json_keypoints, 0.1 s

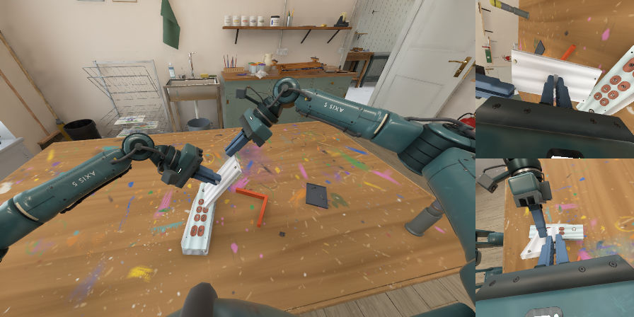R 509 -67 1017, 0 69 -72, 100 1 1, 6. L 472 -16 948, -1 -79 -62, -1 62 -79, 6. Base. Camera 115 -16 1283, 79 -15 -60, -18 -98 0
{"right": {"points": [508.8, -149.8, 1103.4, 495.6, -67.0, 1016.6, 521.6, -66.6, 1016.8]}, "left": {"points": [472.6, 78.9, 1021.8, 471.9, -7.5, 937.6, 472.0, -23.7, 958.3]}, "base": [0.0, 0.0, 0.000]}

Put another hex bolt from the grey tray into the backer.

{"right": {"points": [509.6, -152.2, 1101.2, 499.2, -69.1, 1014.6, 519.2, -68.8, 1014.8]}, "left": {"points": [472.4, 78.9, 1022.0, 471.7, -9.6, 940.3, 471.8, -21.9, 956.1]}, "base": [0.0, 0.2, 0.000]}
